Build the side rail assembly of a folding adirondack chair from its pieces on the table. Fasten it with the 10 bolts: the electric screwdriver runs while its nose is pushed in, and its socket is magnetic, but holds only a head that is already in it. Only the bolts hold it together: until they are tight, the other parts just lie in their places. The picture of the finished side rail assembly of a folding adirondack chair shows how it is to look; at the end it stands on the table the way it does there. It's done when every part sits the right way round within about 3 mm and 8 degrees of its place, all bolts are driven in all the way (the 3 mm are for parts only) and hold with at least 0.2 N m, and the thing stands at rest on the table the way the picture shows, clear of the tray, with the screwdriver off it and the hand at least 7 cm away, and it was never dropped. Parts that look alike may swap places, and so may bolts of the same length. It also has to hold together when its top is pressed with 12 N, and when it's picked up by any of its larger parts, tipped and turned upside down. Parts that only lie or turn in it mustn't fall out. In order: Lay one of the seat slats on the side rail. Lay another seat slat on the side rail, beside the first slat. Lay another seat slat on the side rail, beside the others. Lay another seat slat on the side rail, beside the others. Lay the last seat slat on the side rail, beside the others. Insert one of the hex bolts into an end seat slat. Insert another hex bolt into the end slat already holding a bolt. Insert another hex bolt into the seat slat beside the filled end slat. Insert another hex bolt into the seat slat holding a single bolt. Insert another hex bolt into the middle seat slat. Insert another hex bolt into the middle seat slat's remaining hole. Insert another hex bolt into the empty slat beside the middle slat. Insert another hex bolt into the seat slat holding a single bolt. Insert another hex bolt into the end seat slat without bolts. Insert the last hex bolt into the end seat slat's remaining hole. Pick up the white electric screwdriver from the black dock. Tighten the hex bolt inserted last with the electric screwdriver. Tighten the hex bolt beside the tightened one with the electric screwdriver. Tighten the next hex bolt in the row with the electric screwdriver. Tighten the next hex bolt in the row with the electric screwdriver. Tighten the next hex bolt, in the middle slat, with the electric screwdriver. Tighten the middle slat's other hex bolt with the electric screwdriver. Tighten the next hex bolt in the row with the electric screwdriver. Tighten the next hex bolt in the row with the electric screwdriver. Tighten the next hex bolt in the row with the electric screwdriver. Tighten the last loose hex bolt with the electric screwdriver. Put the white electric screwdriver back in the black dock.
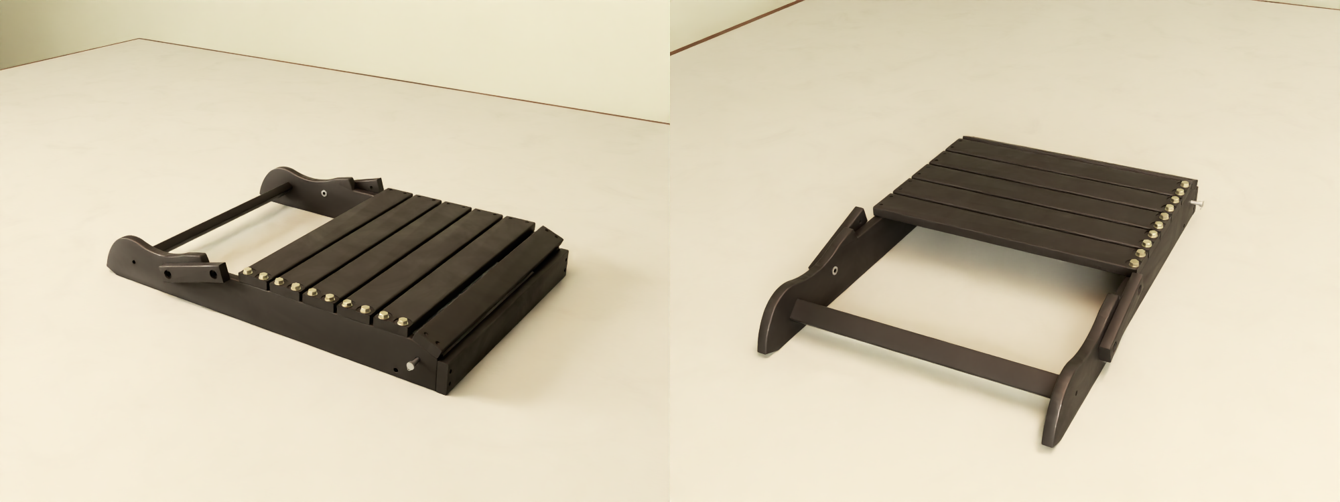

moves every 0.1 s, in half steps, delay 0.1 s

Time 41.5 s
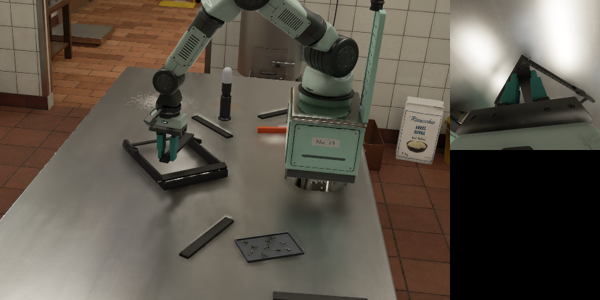C525 R473701651500600500407500536025e521576645

R492516530501568502500
R493520532500568500500
R493526529500562500500
R493532525500554500500
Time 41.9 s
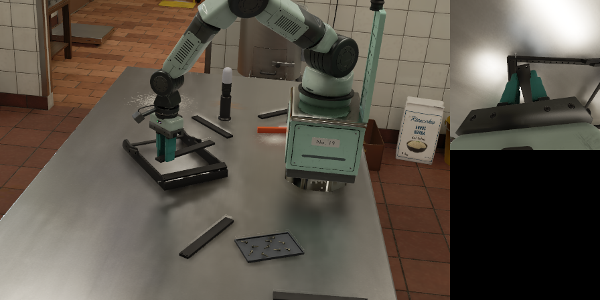C525 R471704658500600500435500576025e519580643

R494532517500540500500
R494526510500524500500
R498516504500512500500
R500506500
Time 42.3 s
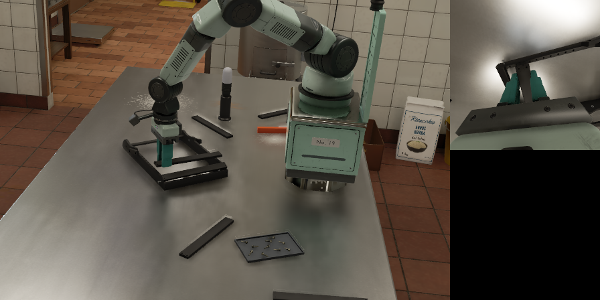C525 R470710661500600500457500590025e515586643

hold
hold
R500500500
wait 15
R500502500
R500506500
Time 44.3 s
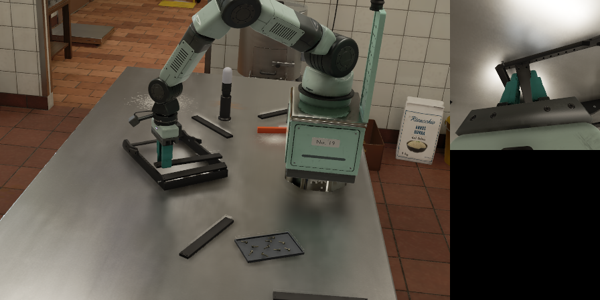C525 R470711661500600500457500591025e515587643

R500510500
R502510499
R502510499
R501510502
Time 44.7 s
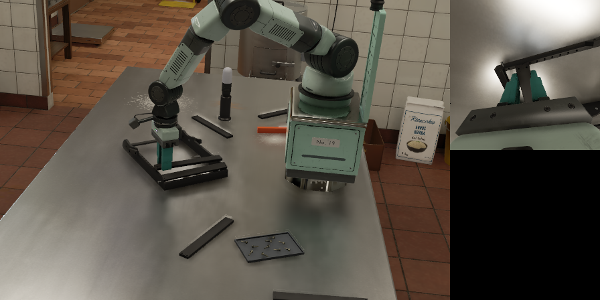C525 R471713661500600500457500590025e514588643

R498508501
hold
hold
R500500500
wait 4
R500500500500502500514
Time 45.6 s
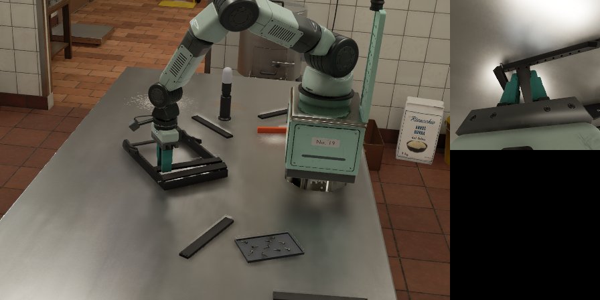C525 R470714661500600500457500591025e514589643

R500500500500502500505
R500500500500500500500
hold
hold
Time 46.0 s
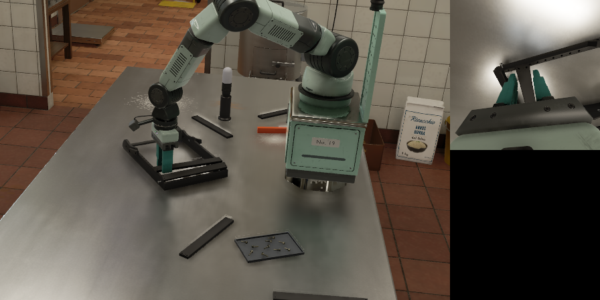C525 R470714661500600500458500591030e514589643

hold
R500500500500500500492
R500500500496500498500
R500498500491500496492
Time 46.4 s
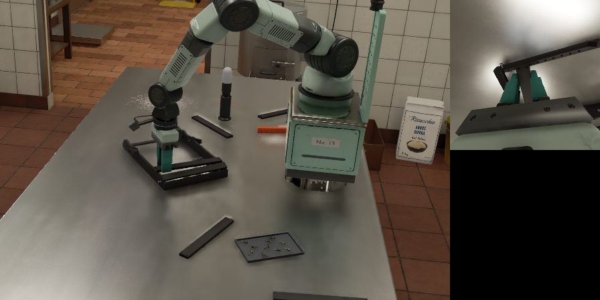C525 R470714661501600499458501591026e513589644

R500496500483498494500
R501496497476498490505
R499494498474498487500
R500494496474498487500
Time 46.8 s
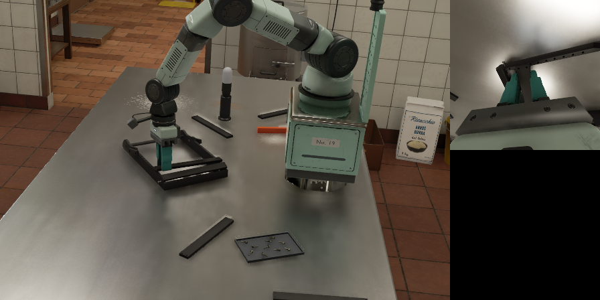C525 R470714660506599487458515589029e510588650

R502496495481496490500
R503496494487496494500
R506498490491494496500
R507500489496492498500
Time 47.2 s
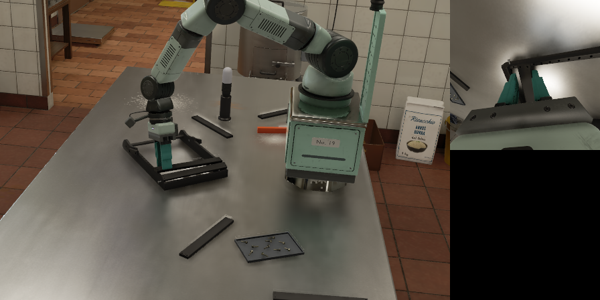C525 R471712659513596475457529585031e506589658

R507502489500492500500
R507500489500492500500
R505500493500494500500
R505500493500496500500
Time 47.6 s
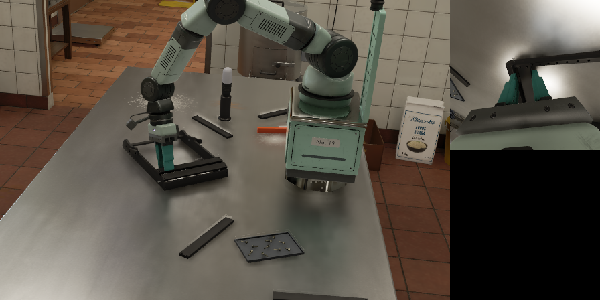C525 R472713657515596474452530583031e507589658

hold
R502500496500498500500
hold
hold
